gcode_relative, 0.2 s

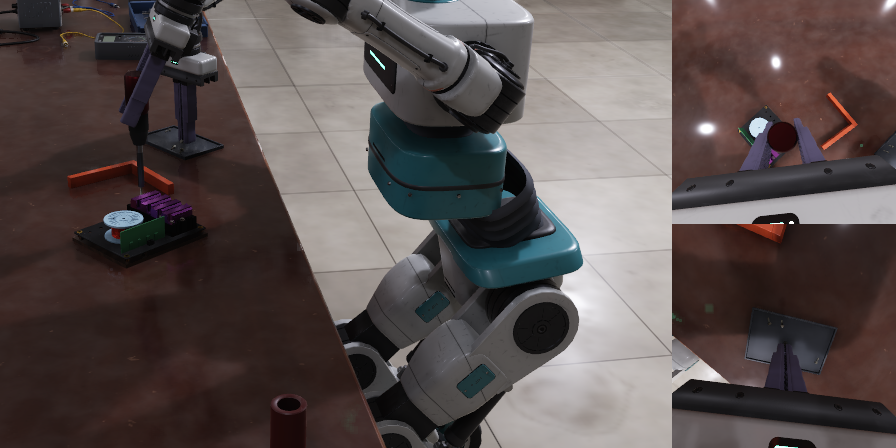R 432 -325 15, -2 -2 -100, 65 -76 0, 2. L 547 24 186, 43 0 -90, 1 -100 0, 37. Base. Camera 589 1675 758, -20 -88 -42, -98 21 4

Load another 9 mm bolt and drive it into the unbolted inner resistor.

T1 G91 G1 X0.0 Y0.0 Z0.0 A0.0 B0.0 C0.0 S0.0
T2 G91 G1 X2.8 Y0.7 Z0.2 A0.0 B0.0 C0.0 S25.5
